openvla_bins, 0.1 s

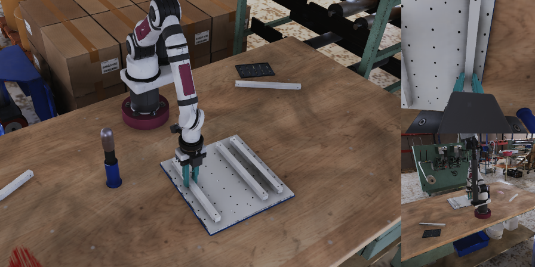R -31 144 1277, -3 76 65, -87 31 -39, 17. Camera 968, 3 -76 -65

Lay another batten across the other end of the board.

128 128 128 128 128 128 0
